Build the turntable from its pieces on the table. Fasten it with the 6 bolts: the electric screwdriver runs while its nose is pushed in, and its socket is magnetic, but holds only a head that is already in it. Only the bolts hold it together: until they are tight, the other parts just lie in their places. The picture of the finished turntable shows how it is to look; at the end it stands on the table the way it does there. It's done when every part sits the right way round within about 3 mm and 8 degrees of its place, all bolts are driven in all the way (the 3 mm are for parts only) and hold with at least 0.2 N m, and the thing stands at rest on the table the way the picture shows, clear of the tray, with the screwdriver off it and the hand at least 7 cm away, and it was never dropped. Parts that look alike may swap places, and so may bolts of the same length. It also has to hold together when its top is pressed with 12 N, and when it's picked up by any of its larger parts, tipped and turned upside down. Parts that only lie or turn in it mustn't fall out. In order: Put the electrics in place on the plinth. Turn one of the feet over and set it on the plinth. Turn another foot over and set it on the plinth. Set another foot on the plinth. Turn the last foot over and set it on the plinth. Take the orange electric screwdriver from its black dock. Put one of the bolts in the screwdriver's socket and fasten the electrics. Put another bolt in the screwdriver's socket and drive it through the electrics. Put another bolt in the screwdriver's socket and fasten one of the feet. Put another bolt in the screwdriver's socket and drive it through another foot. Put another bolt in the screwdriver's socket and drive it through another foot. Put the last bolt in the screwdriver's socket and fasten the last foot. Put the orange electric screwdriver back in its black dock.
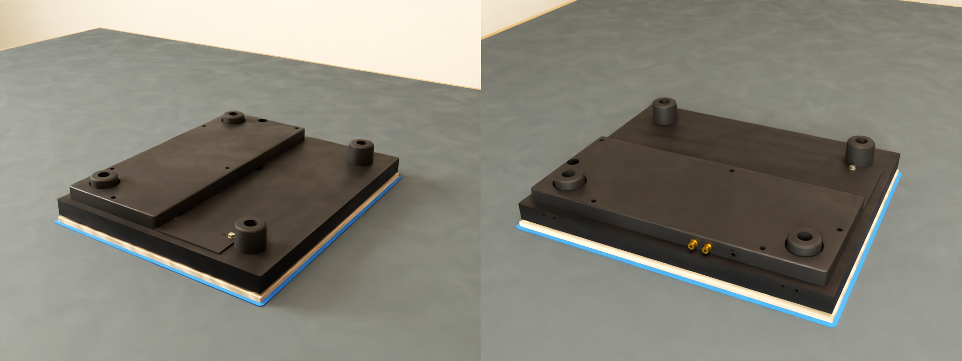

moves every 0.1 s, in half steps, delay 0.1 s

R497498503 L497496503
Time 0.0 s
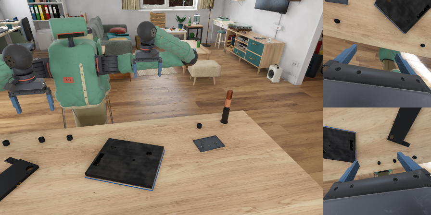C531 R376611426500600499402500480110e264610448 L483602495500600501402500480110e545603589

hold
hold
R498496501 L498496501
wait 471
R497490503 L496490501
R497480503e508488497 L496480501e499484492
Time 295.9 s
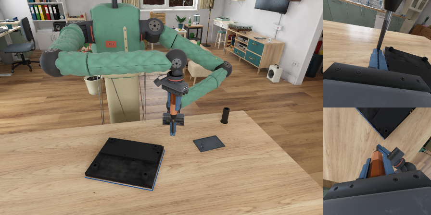C531 R514619448499600499437500578031e388571462 L515657448494520402400500506001e605624591

R499492503499536503500
R497492503498536501500
R497492503498538501500
R496492501500538500500
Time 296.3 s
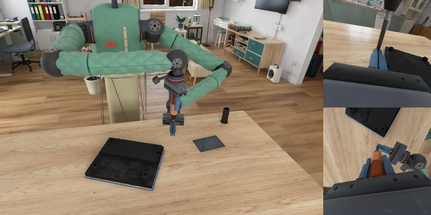C531 R515619449499600499460501592031e389571462 L515657448494519402400500506002e605624591

R496492501500538500500
R497494503500536500500
R497494503498536501500
R497494503501536502500
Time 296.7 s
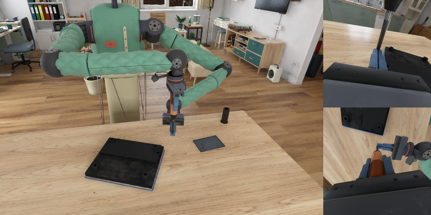C531 R515619449498600499482501598031e389572462 L515657448494520402400500506001e605624591

R496492501501536502500
R497494503500536500500
R497494503500538500500e516514503
R497494503501536502500
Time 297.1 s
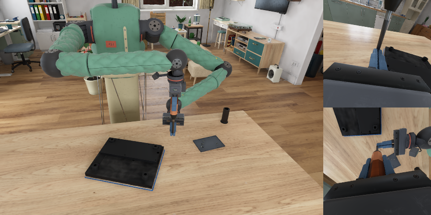C531 R515619449498600500510501600031e389573462 L515657449494520402400500506001e605624591

R498494501501528502500
R498496501500520500500
R496494501500510500500
hold
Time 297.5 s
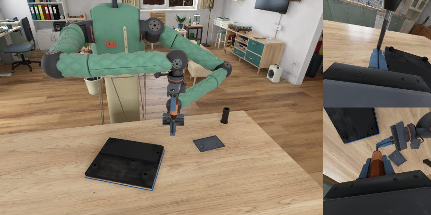C531 R515619449498600500525500597031e389573462 L515657448494520402400500506002e605624591

R497494503
hold
hold
hold
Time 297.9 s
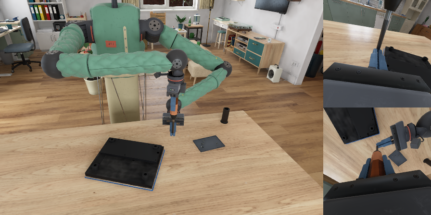C531 R515619449498600500525500597031e389573462 L515657449494520402400500506002e605624591

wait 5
L498498501500500500514
L498498501500500500507
hold
hold
hold
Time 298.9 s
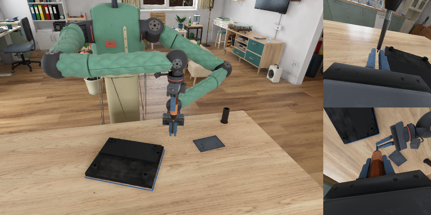C531 R515619449498600500525500597031e389573462 L515657448494520402400500506008e605624591

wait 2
R496492501 L497496503
R496490501 L498496507
R496486501 L501494515
R492484501 L505492521502500499500
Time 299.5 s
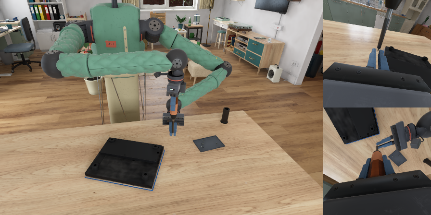C531 R515618449498600500525500597031e389573462 L515657450494520402400500506008e605624592

R478486497 L511496526507496502500
R462490494 L518504528513494502500
R440500485500502500500 L528512526520490504500
R423510480 L538516523527488505500
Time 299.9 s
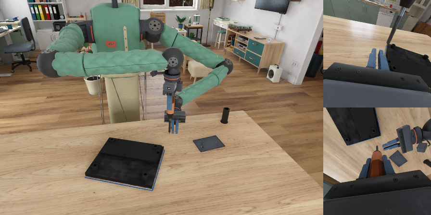C531 R507617447498600500525501597031e382572461 L519658455498529404400498502008e608619595

R411516476 L543520519532486506500
R407518477 L545522518532486506500e515462495
R403522477 L547522520532484508500
R401522477 L547520520534484507500
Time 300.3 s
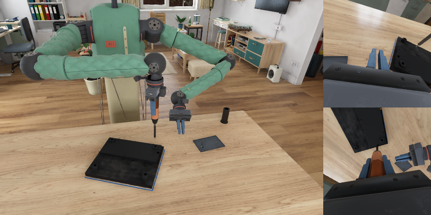C531 R489623441498600500525500597031e364576460 L529663459505549413401493490008e612611596

R400520475 L547520520534484507500
R400520474 L547520520534486507500
R402518475 L546520522532486506500
R404518474 L546520524532484506500
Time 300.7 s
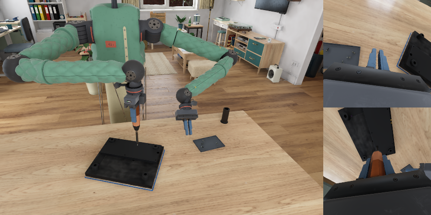C531 R468628435498600500525500597031e344579462 L539668463510569429403492478008e614605597

R406520473 L544520523534484505500
R403522472 L543520521534486507500e502482482
R402520473 L544518523532486508500
R404514474 L545518525532484506500
